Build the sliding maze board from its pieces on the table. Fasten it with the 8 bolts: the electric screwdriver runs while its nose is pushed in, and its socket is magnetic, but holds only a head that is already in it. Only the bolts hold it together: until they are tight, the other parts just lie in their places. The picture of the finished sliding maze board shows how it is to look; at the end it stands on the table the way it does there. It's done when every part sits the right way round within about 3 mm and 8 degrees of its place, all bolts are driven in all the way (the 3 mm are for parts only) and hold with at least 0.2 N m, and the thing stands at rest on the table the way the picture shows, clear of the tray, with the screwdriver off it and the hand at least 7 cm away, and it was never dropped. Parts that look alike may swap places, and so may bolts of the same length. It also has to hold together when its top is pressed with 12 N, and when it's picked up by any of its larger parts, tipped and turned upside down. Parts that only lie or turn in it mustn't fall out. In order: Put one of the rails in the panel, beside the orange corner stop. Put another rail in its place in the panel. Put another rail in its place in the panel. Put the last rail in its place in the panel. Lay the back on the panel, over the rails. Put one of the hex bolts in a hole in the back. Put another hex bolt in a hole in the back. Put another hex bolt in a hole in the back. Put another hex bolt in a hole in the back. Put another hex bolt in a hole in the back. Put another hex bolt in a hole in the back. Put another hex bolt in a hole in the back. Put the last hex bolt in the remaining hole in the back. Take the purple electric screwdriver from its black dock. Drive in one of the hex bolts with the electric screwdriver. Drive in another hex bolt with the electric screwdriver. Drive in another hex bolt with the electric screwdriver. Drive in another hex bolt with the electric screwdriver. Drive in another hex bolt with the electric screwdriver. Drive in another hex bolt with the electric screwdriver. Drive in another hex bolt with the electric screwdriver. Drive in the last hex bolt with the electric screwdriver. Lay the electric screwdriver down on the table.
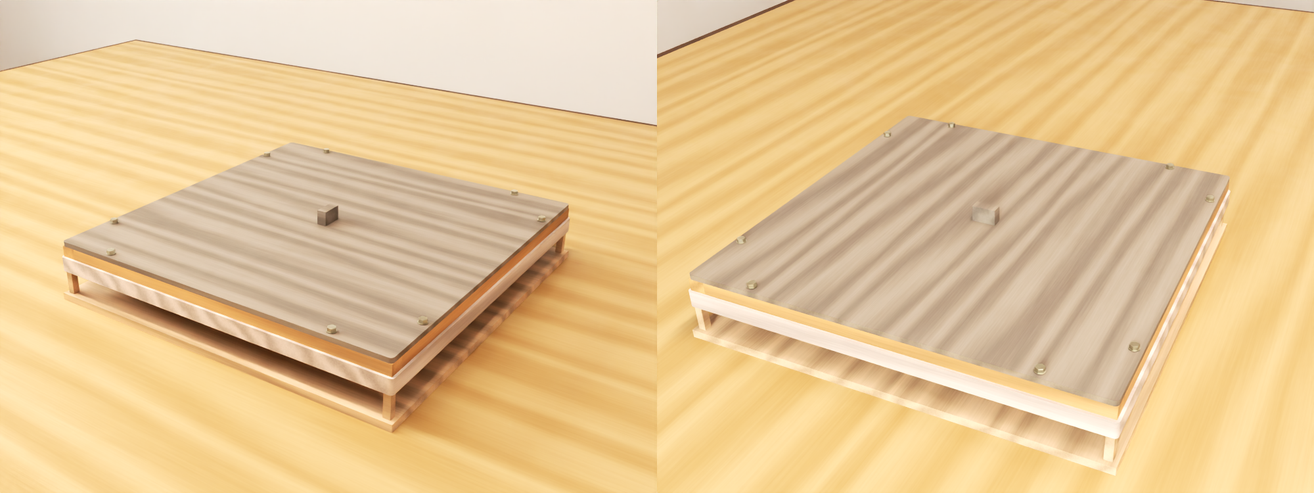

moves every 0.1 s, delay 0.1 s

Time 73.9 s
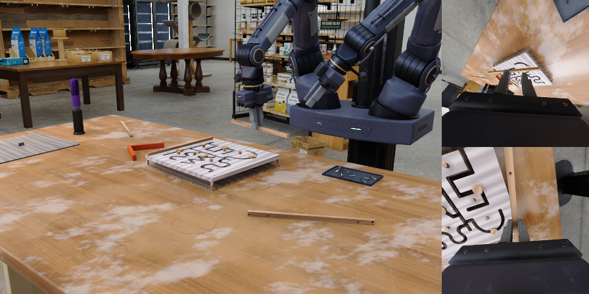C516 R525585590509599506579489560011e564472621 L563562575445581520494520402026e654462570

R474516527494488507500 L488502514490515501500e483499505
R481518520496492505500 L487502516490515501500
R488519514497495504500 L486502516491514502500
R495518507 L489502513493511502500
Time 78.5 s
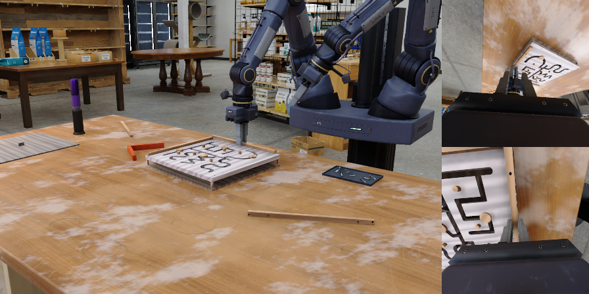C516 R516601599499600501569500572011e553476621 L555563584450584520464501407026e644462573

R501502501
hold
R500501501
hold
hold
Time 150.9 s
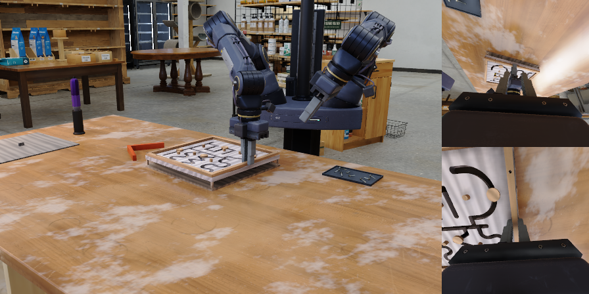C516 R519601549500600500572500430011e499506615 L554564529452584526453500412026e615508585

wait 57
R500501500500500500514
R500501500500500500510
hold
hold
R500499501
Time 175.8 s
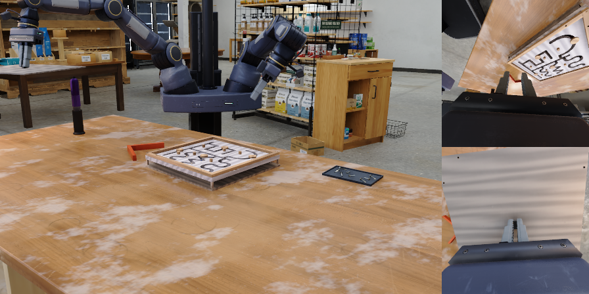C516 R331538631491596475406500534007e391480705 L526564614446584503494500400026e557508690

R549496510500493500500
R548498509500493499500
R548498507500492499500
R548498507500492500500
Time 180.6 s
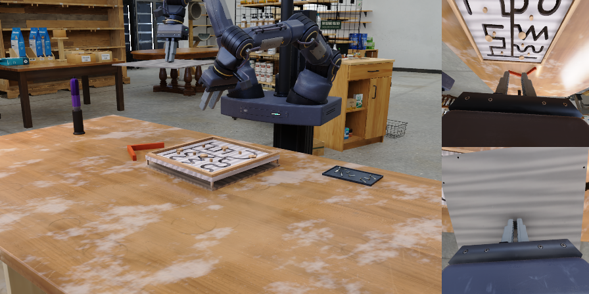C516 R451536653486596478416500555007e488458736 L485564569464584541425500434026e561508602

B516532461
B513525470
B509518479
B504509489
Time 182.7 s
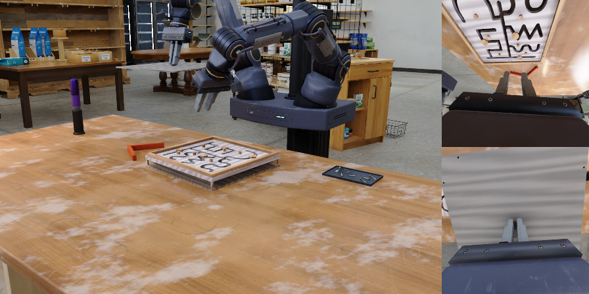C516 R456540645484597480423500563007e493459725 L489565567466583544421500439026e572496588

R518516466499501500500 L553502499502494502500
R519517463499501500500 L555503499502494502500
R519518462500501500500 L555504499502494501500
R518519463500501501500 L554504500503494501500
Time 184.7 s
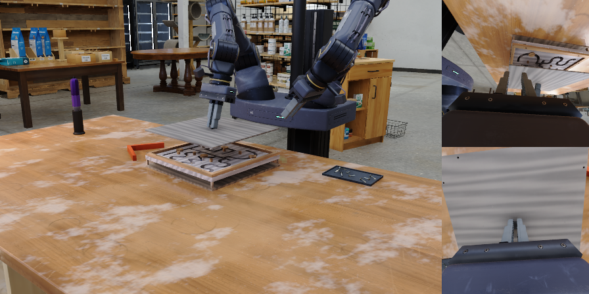C516 R492582572482597482429500570007e499492653 L548569565452578541436500423026e614479595

hold
hold
hold
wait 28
R500504502
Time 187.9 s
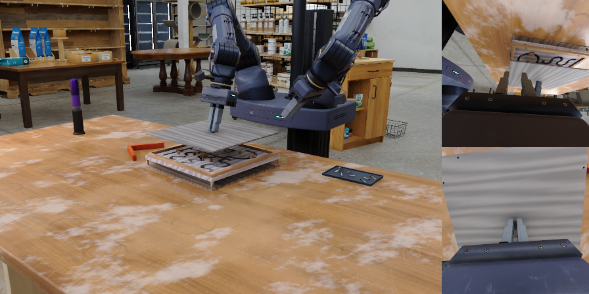C516 R492583571482597481429500570007e499492653 L548569565452578541436500423026e614479595

R500513502e496508496
R498520503
R497523503
R498521503
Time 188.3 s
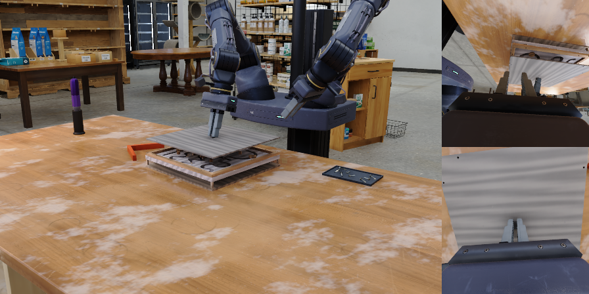C516 R492590571482597481429500570007e498496651 L548569565452578541436500423026e614479595

R500515503
R501509503
R500503503500501501500
hold
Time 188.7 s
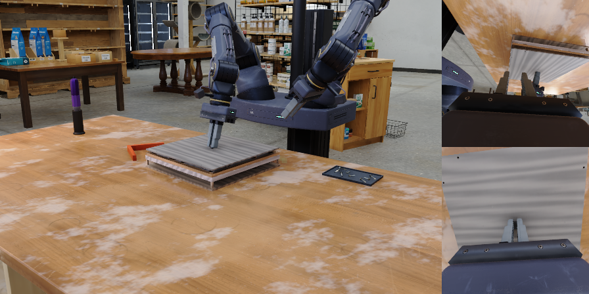C516 R492596572482597481429500570007e498498650 L548569565452578541436500423026e614479595

R500498501500500500500
hold
hold
hold
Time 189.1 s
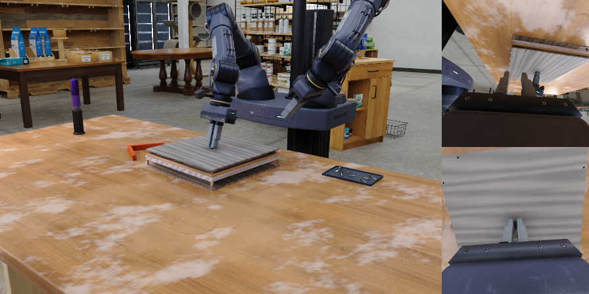C516 R492596572481596482429500571007e498498650 L548569565452578541436500423026e614479595

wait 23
R500499501
R501500499
R501501499
R501502500
R500502501
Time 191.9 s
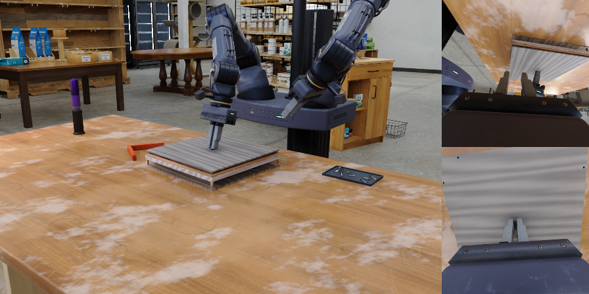C516 R492597571481596482429500571007e499499649 L548569565452578541436500423026e614479595

hold
R500500502
R500501501
R500501501
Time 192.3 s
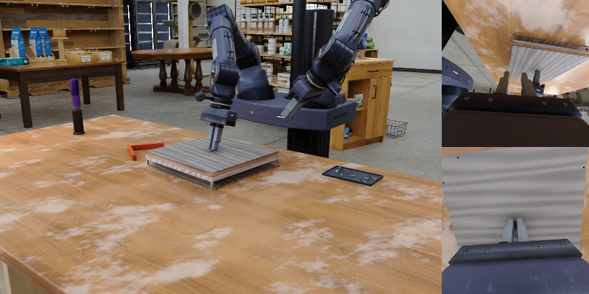C516 R492598571481596482429500571007e499500649 L548569565452578541436500423026e614479595

R500501501
hold
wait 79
R500502501499500499515
R500502501499500499514
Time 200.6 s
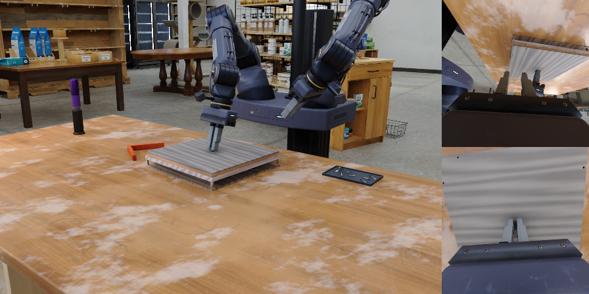C516 R492598571481596481429500571007e498500649 L548569565452578541436500423026e614479595

R500502501500500500500
hold
R500501501
hold
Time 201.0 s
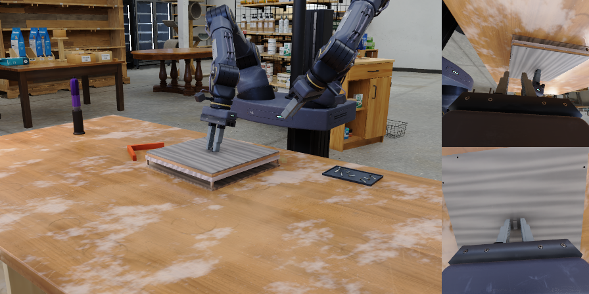C516 R492598571481596481429500571021e498500649 L548569565452578541436500423026e614479595

R500498502 L502500501500499499487
R500489502 L509504498500495496500
R498480506 L516508496501490493500
R492474517501502498500 L520510496501486490500
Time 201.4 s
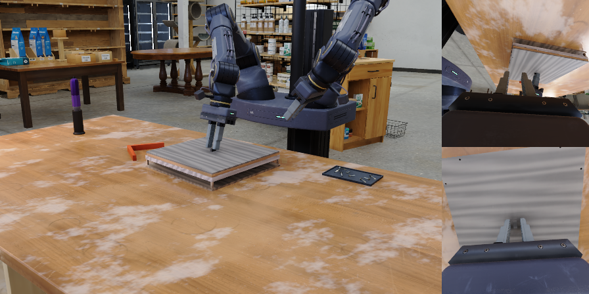C516 R492594572481596481429500571021e498497651 L552571564453580538442505419026e614479596

R486473528502504497500 L520510495500485490500
R481475538503506495500 L519510494500485490500
R480480541504508494500 L518509494501485490500
R478484540504508494500 L517508494501484490500
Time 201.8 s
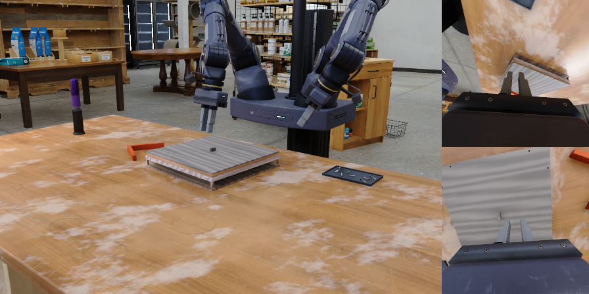C516 R484584587486598487436502577021e491486662 L560576561458586529464513408013e614476598

R479487538504507494500 L517508495500484491500
R483490533503506495500e483491523 L517508496499484492500
R486491527502505497500 L517507496499484492500
R489493521502503498500 L516507495499483492500
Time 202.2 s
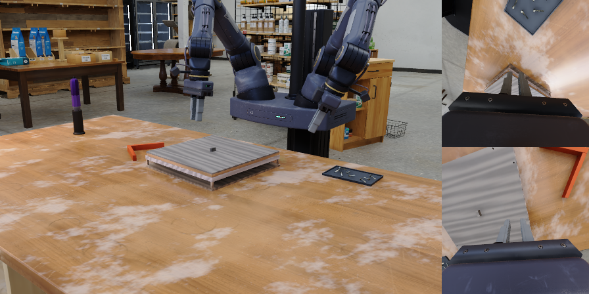C516 R476579600492599492443503582021e484480673 L568580558464591519489516402013e614474601

R493494515 L515508496499483493500
R496497507501501500500 L515508496499484494500
L516507495499483494500
R500500501 L515506494498483494500
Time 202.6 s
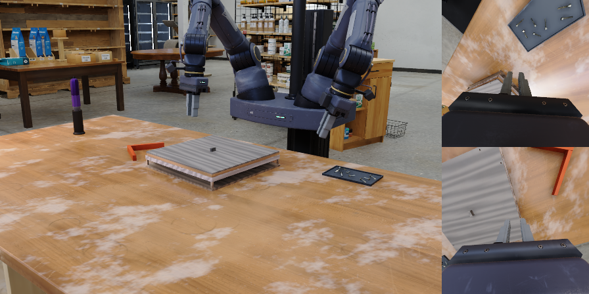C516 R474578604493600493445502583021e483479675 L574583556469595509516514402013e613472603

L515507495498483494500
L515507496498483495500
L516507496497483496500
L518508495497482496500
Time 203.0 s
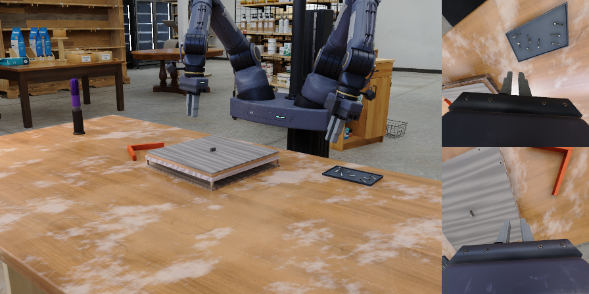C516 R474578604493600493445502583021e483479675 L581587553476597498542509410013e612471604

L520508494497482497500
L520509493497483497500
L521510493496483497500
L520509494496485498500
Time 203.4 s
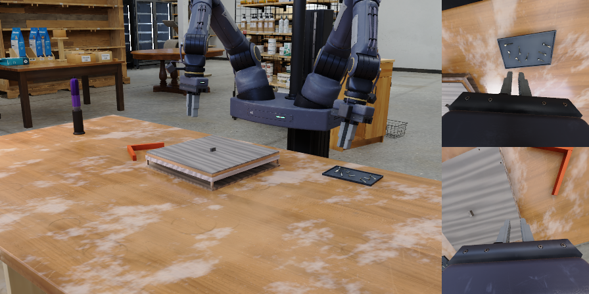C516 R474578604493600493444502583021e483479675 L590591550482598488565503424013e611471604

L518507495497488499500
L510504498499493499500
L503500500
hold
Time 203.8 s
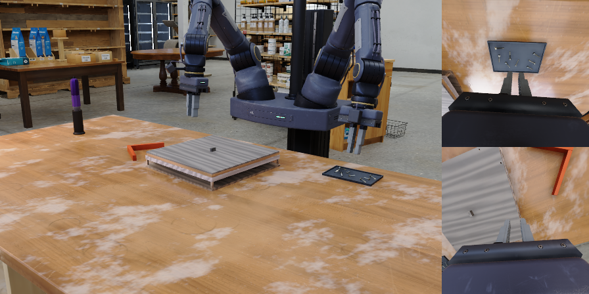C516 R474578604493600493444502583021e483479675 L595594548485598484574500432013e611472603

hold
hold
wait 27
L499502500502502496500
L498506499506504489500e469506489
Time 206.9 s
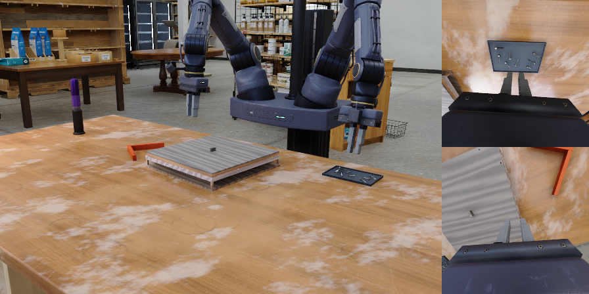C516 R474578604493600493444502583021e483479675 L595594548487598485573499431013e609472602

L497507498508505486500
L498505499509506485500
L500504500509506485500
L500504500509506486500
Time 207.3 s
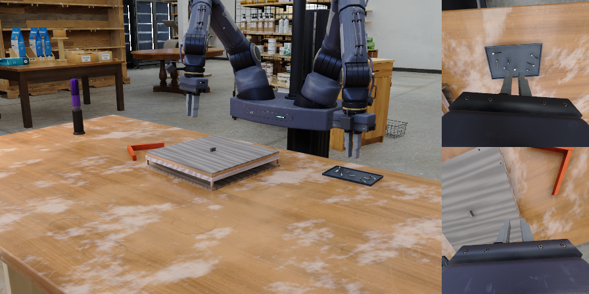C516 R474578604493600493444502583021e483479675 L594597547508600499566494425013e594477597

L500504500510505486500
L500504500510505486500
L500504501510505487500
L501504501511505487500
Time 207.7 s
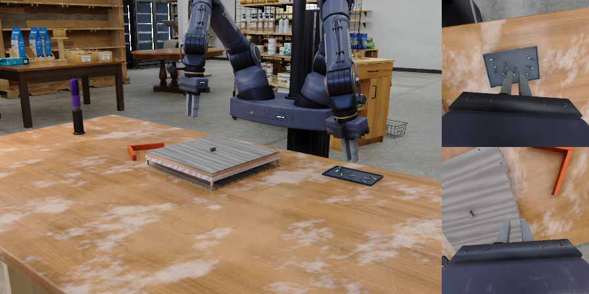C516 R474578604493600493444502583021e483479675 L594599547529595513558493419013e582485592

L500504501511505487500
L500505501511506487500
L501506501511505488500
L501507501511504489500
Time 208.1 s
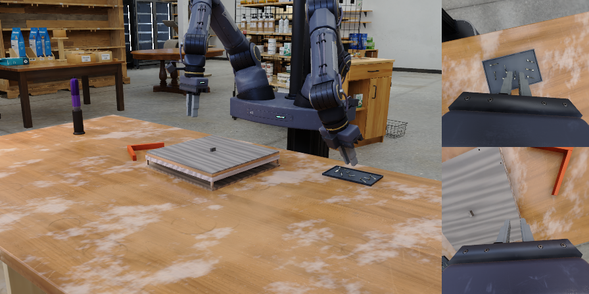C516 R474578604493600493444502583021e483479675 L594601547548584525550497414013e573497587

L500510501507503493500
L500514501503502497500
L500510501
hold
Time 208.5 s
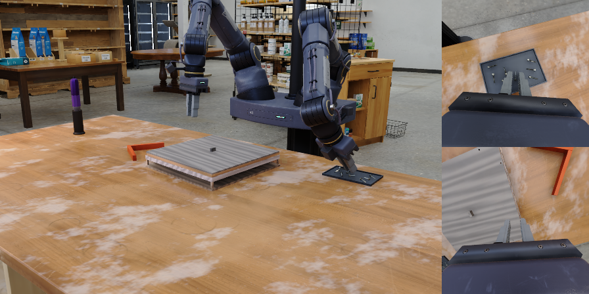C516 R474578604493600493444502583021e483479675 L594606547554579530548500412013e570504585

hold
hold
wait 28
L500501501500501500500
L501503501500503500500
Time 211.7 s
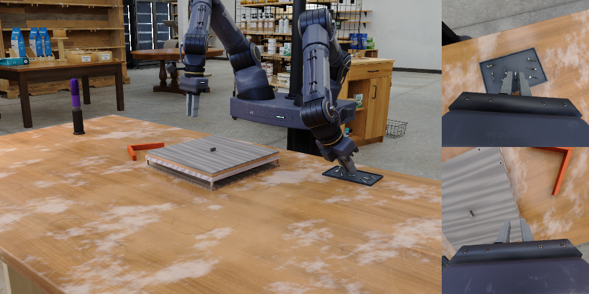C516 R474578604493600493444502583021e483479675 L594607546554579529547500412013e570504584

L501504502500504500500
L500504502
L500504502
L500503501
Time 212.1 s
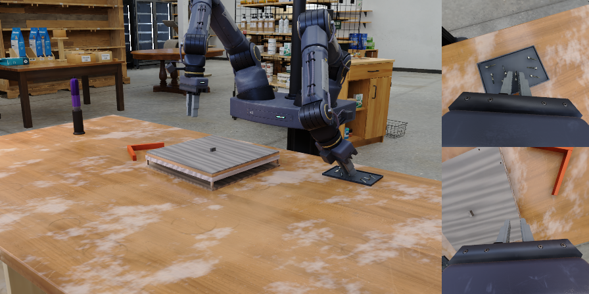C516 R474578604493600493444502583021e483479675 L594609547555579527544500410013e569505584

hold
L500500501
L500500501500500500487
hold
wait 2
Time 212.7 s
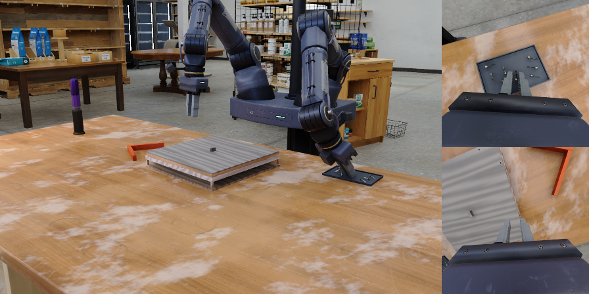C516 R474578604493600493444502583021e483479675 L594609547555579527544500410008e569506584

hold
hold
L500499501
L498490501
L494481501499500501500e497488507
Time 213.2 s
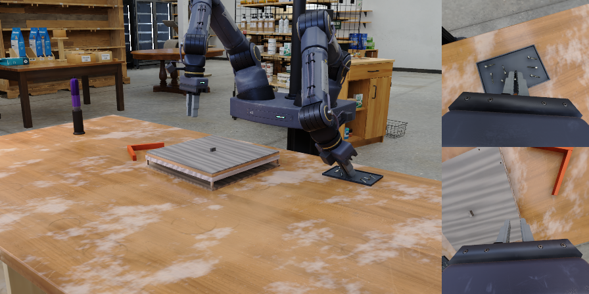C516 R474578604493600493444502583021e483479675 L594608546555579527544500410006e569505585

L481478499497500505500
L466481496496500510500
L458485494494501515500
L458490493493501517500
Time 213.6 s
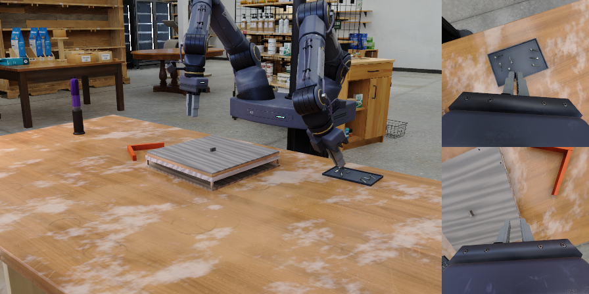C516 R474578604493600493444502583021e483479675 L581600545544587522543501410006e570496589

L459492494493501518500
L461494494493501518500
L461494494493500518500
L463495494493500518500
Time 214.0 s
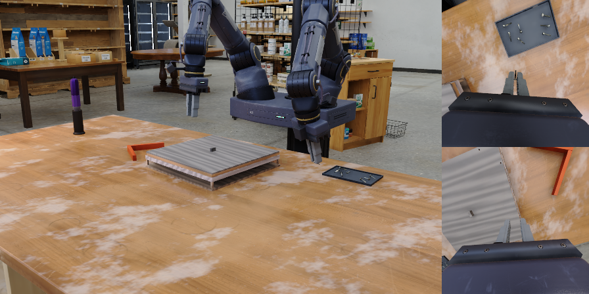C516 R474578604493600493444502583021e483479675 L563597541519597512542503409006e574490591

L464494494492501518500
L465494494492501517500
L464493494493501517500
L465493494493501518500
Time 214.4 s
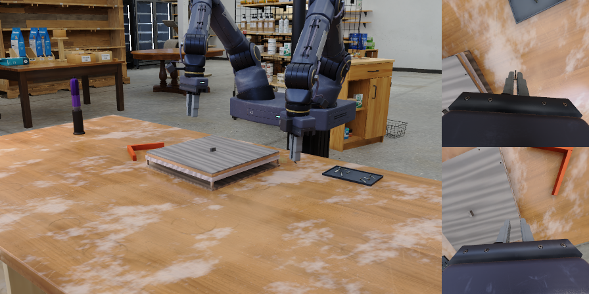C516 R474578604493600493444502583021e483479675 L547595538493600500540503408006e579486592

L465493494492500518500
L465493494492500517500
L464492494492501517500
L463492495492501518500
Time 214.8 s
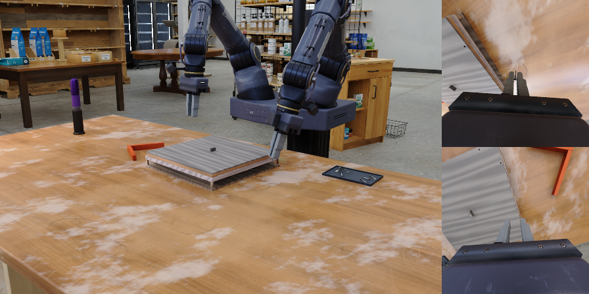C516 R474578604493600493444502583021e483479675 L531592535467594489538503408006e585486591

L463492494492501518500
L462492493492501518500
L458492494492501518500
L457494495492500516500
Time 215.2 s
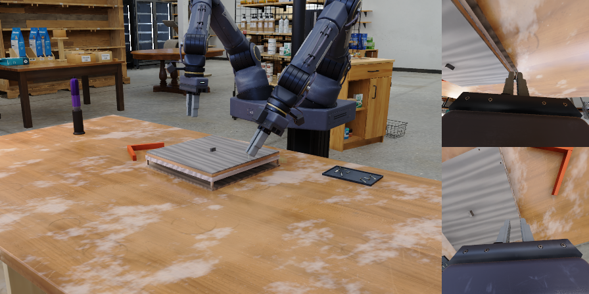C516 R474578604493600493444502583021e483479675 L514589532444580479537502407006e591491586

L461501495494500513500
L469508495496500510500
L483513497497500506500
L494514500
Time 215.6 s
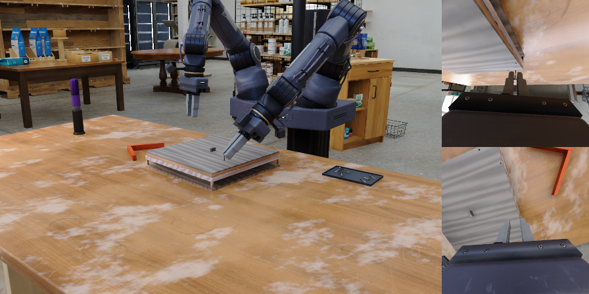C516 R474578604493600493444502583021e483479675 L501592529433569474537500407006e591502579

L499508502
hold
hold
hold
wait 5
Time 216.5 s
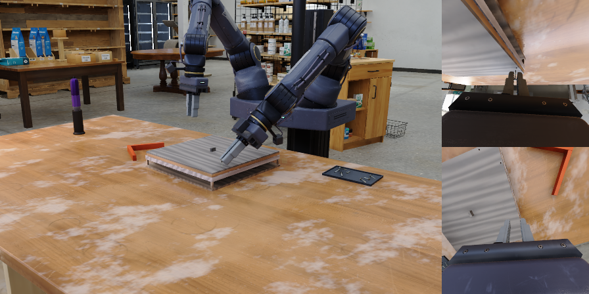C516 R474578604493600493444502583021e483479675 L500594530432569474537500407006e592504578

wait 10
L501500501
L502500501
L503501501
L502501501
L501501502
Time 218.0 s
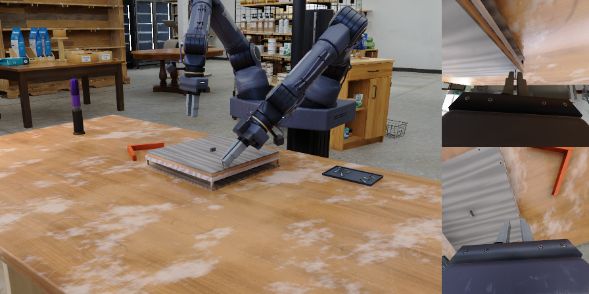C516 R474578604493600493444502583021e483479675 L501595530432569474537500407006e592505578

L500501502
L500501501
L500501501
hold
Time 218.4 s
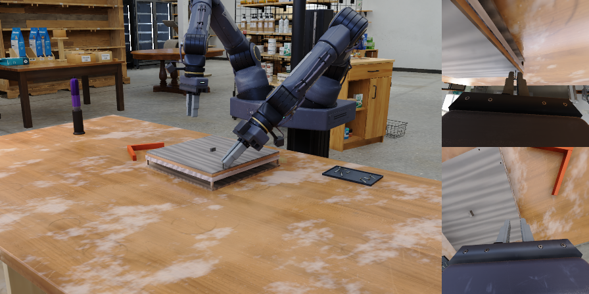C516 R474578604493600493444502583021e483479675 L501596530432569474537500407006e592505578

L500500501
L500501501
hold
L501500501
